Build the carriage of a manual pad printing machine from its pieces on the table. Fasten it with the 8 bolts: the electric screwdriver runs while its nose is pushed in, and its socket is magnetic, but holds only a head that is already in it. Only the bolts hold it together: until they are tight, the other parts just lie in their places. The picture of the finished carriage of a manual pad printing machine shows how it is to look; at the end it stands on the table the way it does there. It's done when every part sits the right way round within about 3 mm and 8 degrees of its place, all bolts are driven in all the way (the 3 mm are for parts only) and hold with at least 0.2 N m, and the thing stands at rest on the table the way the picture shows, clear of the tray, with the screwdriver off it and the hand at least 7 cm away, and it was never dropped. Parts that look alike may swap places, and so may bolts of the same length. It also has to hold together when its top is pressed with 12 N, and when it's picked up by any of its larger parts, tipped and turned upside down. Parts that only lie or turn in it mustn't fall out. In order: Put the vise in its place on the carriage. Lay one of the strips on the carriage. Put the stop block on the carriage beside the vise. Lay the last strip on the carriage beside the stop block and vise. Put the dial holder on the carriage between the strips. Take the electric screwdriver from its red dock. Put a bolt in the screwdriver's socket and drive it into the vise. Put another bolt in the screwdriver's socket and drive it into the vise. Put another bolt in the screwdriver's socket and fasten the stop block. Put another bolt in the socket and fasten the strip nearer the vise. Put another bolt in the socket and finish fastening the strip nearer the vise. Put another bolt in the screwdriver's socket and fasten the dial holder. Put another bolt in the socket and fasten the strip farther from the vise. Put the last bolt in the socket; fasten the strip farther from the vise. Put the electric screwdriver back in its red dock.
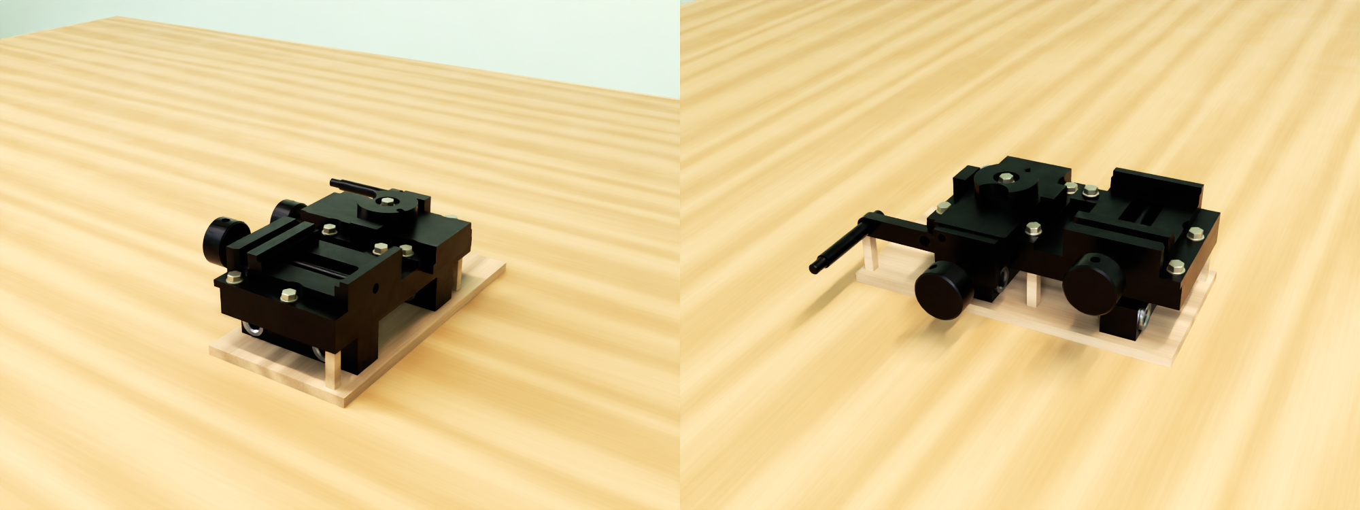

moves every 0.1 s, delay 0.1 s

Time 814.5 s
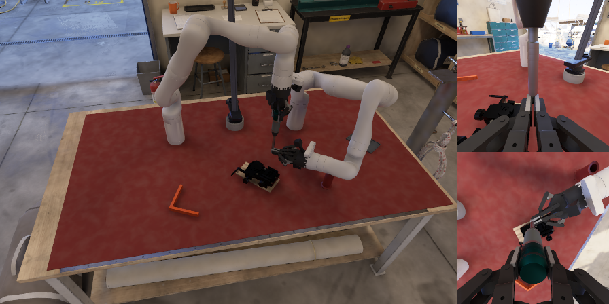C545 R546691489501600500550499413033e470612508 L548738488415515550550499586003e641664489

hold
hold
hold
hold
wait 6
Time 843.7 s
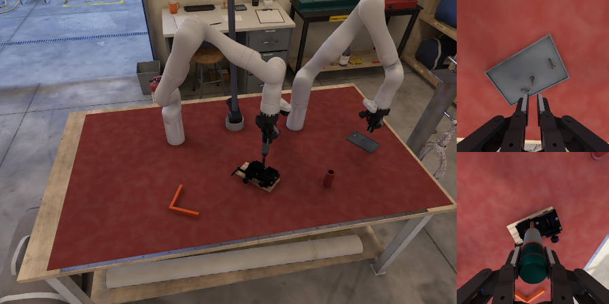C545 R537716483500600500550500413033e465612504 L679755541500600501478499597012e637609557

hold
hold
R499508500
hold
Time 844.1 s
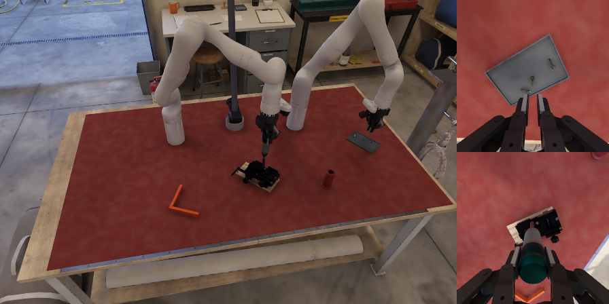C545 R537716483500600500550500413033e465612504 L679755541500600501478499597012e637609557

hold
hold
hold
R500507500
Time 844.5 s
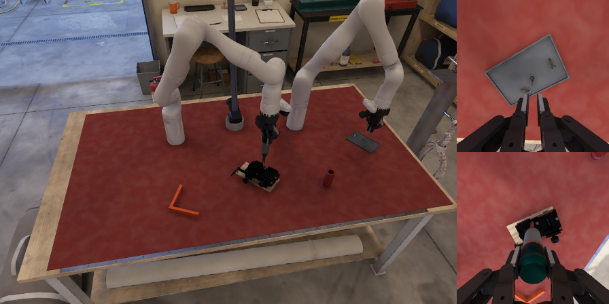C545 R537716483500600500550500413033e465612504 L679755541500600501478499597012e637609557

R500507500
hold
R500508500
hold
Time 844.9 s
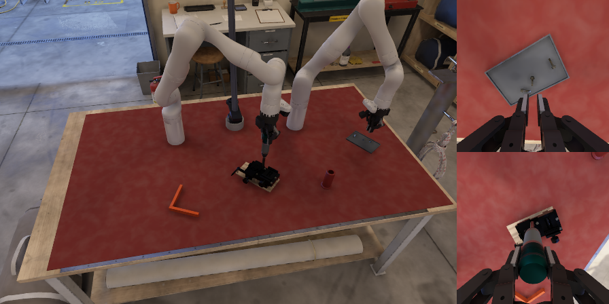C545 R537716483500600500550500413033e466613503 L679755541500600501478499597012e637609557

hold
hold
hold
hold
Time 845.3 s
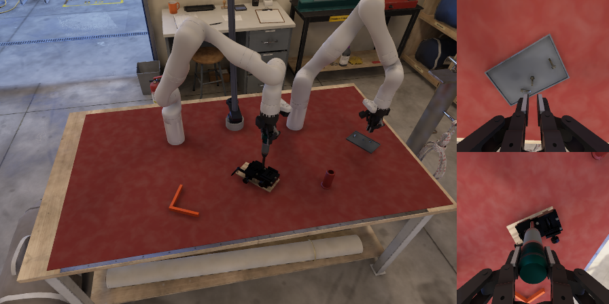C545 R537717483500600500550500413033e466613503 L679755541500600501478499597012e637609557

R499507500
hold
R499508500
hold
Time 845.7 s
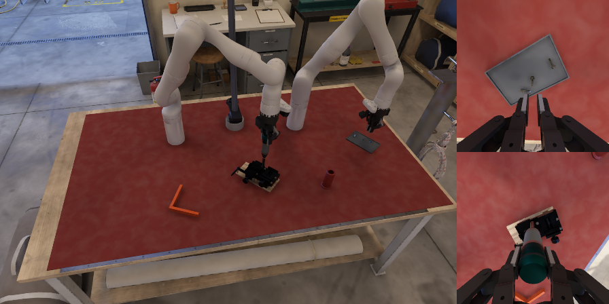C545 R537717483500600500550500413033e465613503 L679755541500600501478499597012e637609557

R500507500
hold
hold
hold
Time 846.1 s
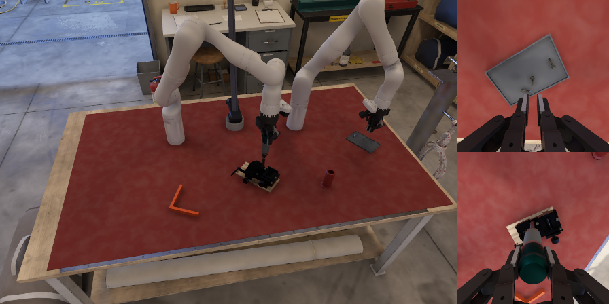C545 R537717483500600500550500413033e466613503 L679755541500600501478499597012e637609557

hold
hold
hold
hold
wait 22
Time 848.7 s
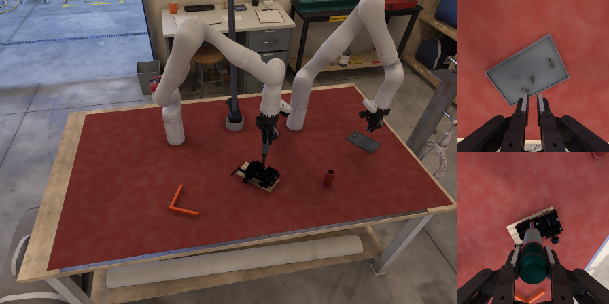C545 R537717483500600500550500413033e466613503 L679755541500600501478499597012e637609557

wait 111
L500501500
R499505500 L501509500
R499502500 L501520500
R499497499 L500529499
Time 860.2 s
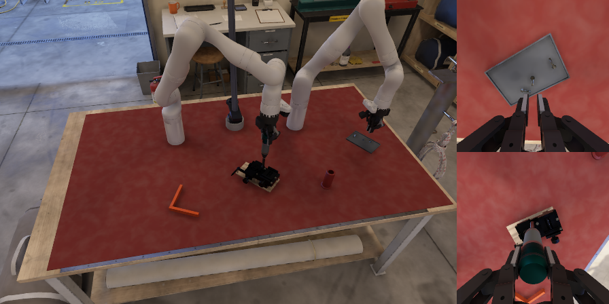C545 R537717483501600500550500413033e465612503 L679757541500600501478499597012e641611555

R500492499 L500531498499500500500
R500484500 L500524499
R500473500 L501514501
R501471500 L501506500
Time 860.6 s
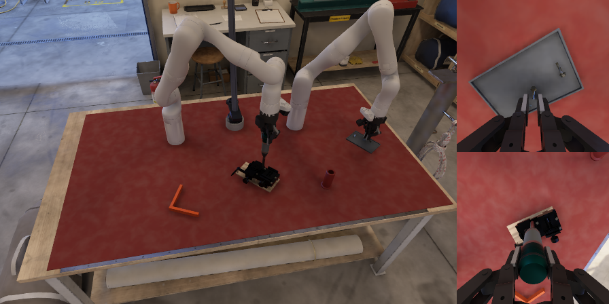C545 R537712483501600500550500413033e464611505 L679768541500600500478500597012e649617553

R500480500500500501500 L500504501
R501488501 L501502500
L500502500
hold
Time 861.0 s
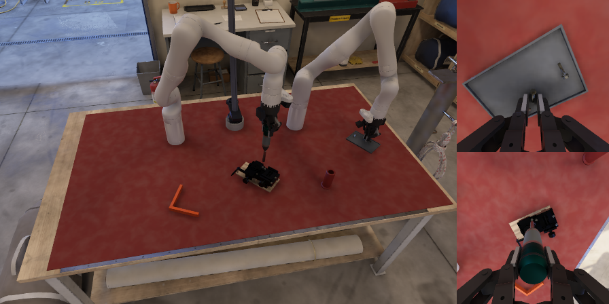C545 R537705483500600500550500413033e464611506 L679770541500600500477500597012e650617553

hold
L500501500500500500494
L500501500500500500494
L500501499500501500495
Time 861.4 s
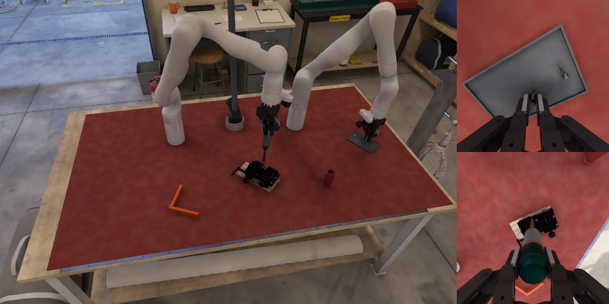C545 R537705483500600500550500413033e464611506 L679770541500600500477500597003e650617553

hold
L500501499500500500500
hold
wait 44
L500500500
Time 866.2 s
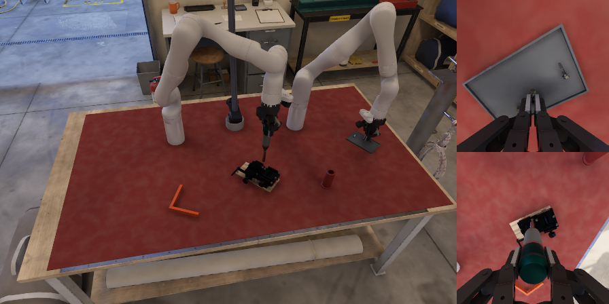C545 R537705483500600500550500413033e464611506 L679770541500600500478500597003e650617553

L499493500
L499485500
L501479500
L500480500
L501486500
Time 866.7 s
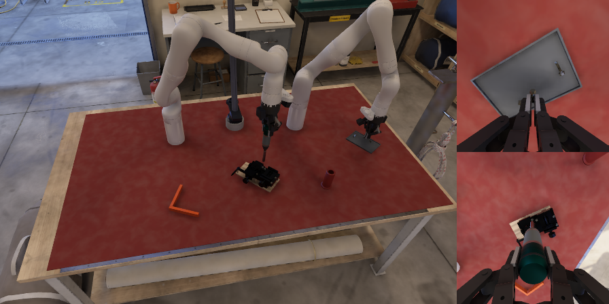C545 R537705483500600500550500413033e464611506 L679763541500600500478500597003e644613555

hold
hold
hold
hold
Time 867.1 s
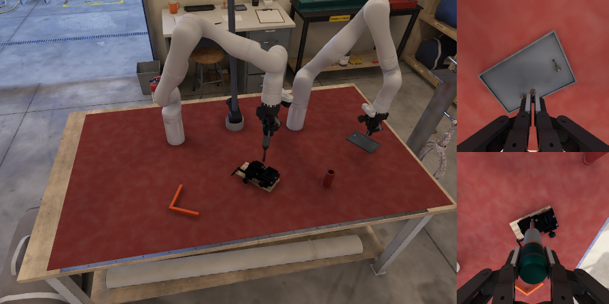C545 R537705483500600500550500413033e464611506 L679761541500600500478500597003e643612556

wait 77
R501497500 L498497499500500501500
R505490503 L492491496501502503500
R510482507 L483485491503504505500e486494491
R516473511 L468485484505506510500
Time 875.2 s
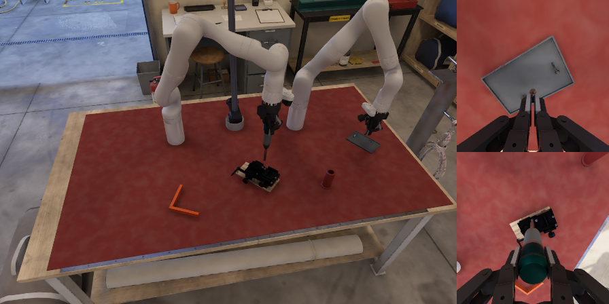C545 R539701484501600500550500413033e465611506 L676758539496600502481497598003e640611555

R519468511 L457487479507507514500
R519466511 L451490476508509515500
R516471509 L448491475507509516500
R511483506 L448493475507508517500
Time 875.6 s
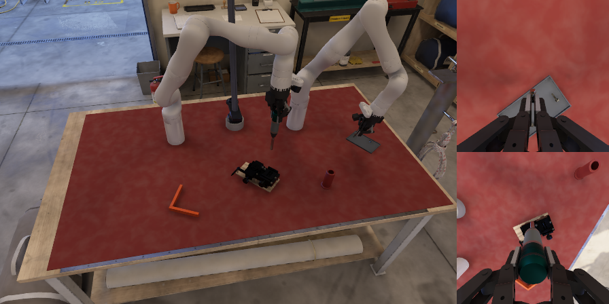C545 R547688489500600500550500413033e471613508 L656752530477596513494485599003e637611547

R506494502 L449493475506508517500
R503500500 L449492475506509518500e506513473
L448490475505508518500
R501498501 L448490475505508518500
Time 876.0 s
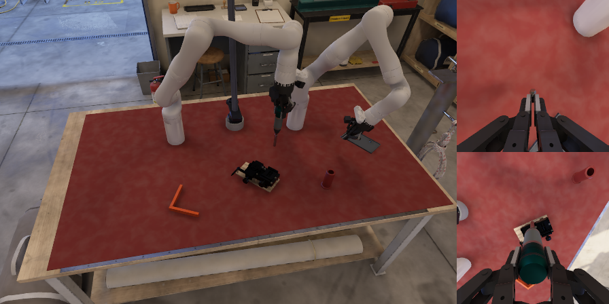C545 R549687489500600500550500413033e473614508 L634748520457587525510477597003e639616536

L449491476504507519500
L449493475504507519500
L450494475504507519500
R500499500 L450495475503506519500
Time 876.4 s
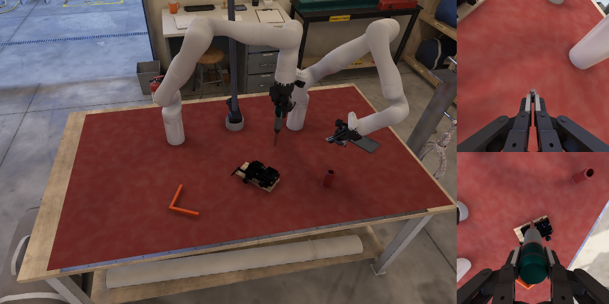C545 R549686489501600500550500413033e473614508 L613745510440572536527476593003e643624525

L450495476502505520500
L449495475502505520500e509533466
L450495474502505520500
L450495474502504520500
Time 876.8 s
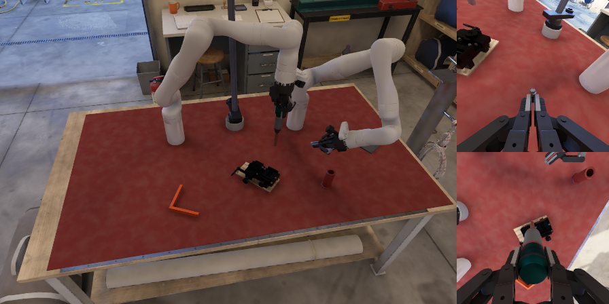C545 R549686489501600500550500413033e473614508 L592742499426552544541482590003e646637511

L450496475502503520500
L449496475501503520500
L450496476501503519500
L450496478501502518500e494542470
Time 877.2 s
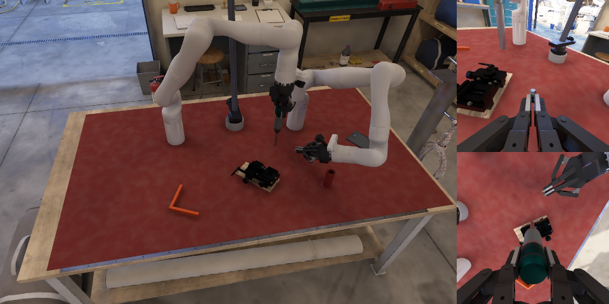C545 R549686489501600500550500413033e473614508 L571740489418529549549492587003e647655497

L453497485501501516500
L461499496500500511500
L471499505500499505500
L480499508
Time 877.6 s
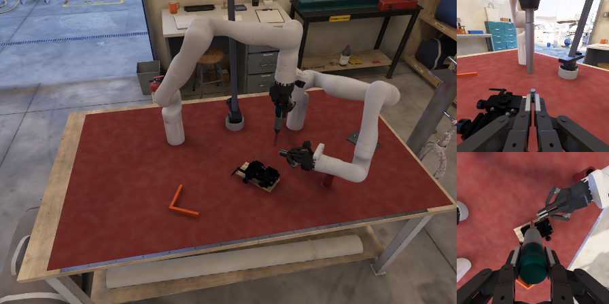C545 R549686489501600500550500413033e473614508 L554739486415514551551499586003e644666489

L487500507
L494500504
hold
hold
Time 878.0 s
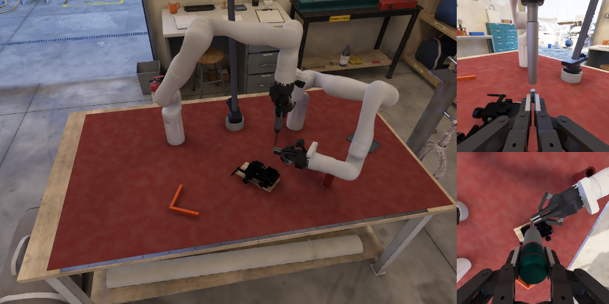C545 R549687489500600500550500413033e473614508 L551739488415514550551499586003e643665489

hold
hold
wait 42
R500503500
R501507500
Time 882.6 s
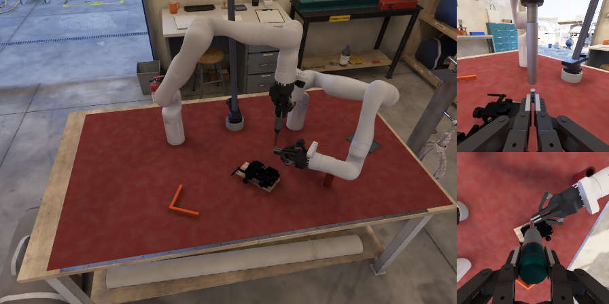C545 R549687489501600500550500413033e473614508 L551739488415515550551499586003e643665489

R501507500
R501504500 L500499500
R500501500
R500502501
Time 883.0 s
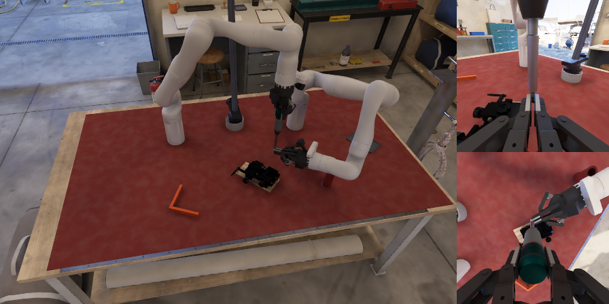C545 R549689489500600500550500413033e473614508 L551739488415515550551499586003e643664489

R500503501
R500504500
R500506500
R500509500
